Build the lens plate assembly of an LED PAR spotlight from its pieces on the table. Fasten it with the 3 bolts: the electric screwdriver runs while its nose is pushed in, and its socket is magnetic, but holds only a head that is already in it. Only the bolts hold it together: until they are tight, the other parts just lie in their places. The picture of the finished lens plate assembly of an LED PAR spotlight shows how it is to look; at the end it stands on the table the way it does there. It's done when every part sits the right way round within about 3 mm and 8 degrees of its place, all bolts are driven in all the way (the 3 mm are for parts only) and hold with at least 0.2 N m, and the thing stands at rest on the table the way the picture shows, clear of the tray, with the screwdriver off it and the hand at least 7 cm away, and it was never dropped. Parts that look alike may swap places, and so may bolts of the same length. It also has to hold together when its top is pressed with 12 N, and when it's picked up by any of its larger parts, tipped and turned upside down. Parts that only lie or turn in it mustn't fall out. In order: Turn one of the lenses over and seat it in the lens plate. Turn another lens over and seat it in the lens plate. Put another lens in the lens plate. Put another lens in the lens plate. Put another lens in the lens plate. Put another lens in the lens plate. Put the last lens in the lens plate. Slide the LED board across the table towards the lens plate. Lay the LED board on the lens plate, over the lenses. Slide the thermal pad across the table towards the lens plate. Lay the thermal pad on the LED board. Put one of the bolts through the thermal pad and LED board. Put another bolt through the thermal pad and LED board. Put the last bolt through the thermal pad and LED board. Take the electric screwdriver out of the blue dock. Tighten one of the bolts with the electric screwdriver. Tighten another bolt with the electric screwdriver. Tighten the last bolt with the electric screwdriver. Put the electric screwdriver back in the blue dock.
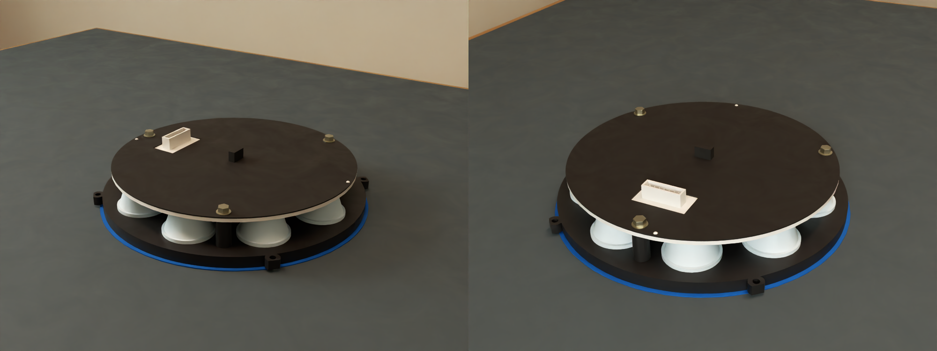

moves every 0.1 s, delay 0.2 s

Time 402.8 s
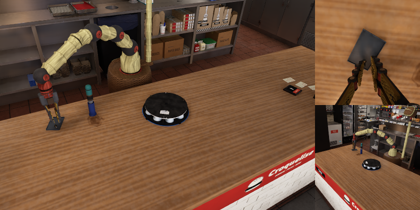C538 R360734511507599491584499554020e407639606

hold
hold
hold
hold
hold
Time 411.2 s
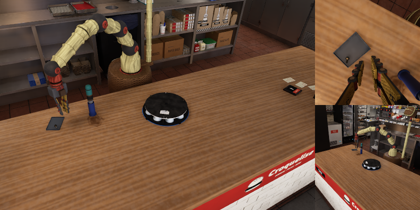C538 R369727522502600498562500579020e415627612

R480515477495523496500
R486514483496518497500
R491509489497512498500
R496502495
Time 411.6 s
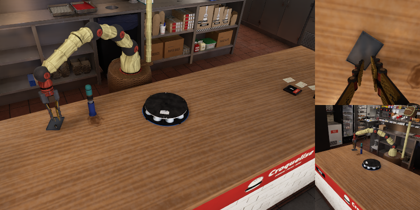C538 R360733512507599492582499557020e408638607

hold
R501498502499500501500
R501499502
hold
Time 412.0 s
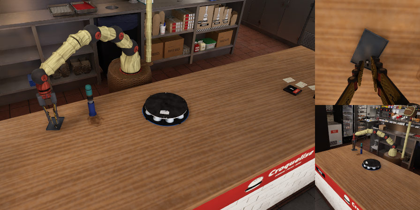C538 R359734511507599490585500553020e407639606

hold
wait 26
R501495501
R501492501
R504487504500497500500
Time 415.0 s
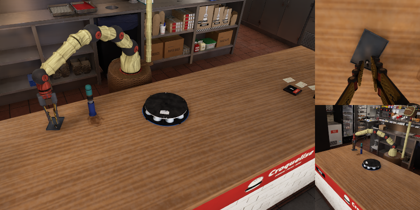C538 R359735511506599490585500553020e407638606

R508484510501493501500
R513486518503486503500
R518492524504480504500
R520498527504478504500
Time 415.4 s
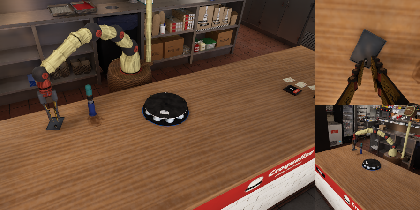C538 R361730513506599491581501559020e410633609

R520502527505478504500
R515502520504483503500
R509501512502489502500
R504500506501495501500
